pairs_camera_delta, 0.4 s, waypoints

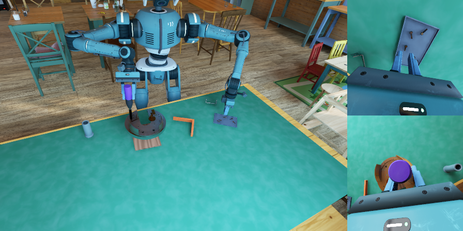R -219 -89 1000, 1 99 12, -99 2 -10, 35. L 330 -24 1302, -6 75 66, -15 65 -75, 17. Base. Camera 876, 6 -75 -66

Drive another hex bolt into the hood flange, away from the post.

R: position x=+0 y=+2 z=+2 rotation rx=-0.4 ry=+0.0 rz=+0.1 grip=-34 | L: position x=+0 y=+0 z=+0
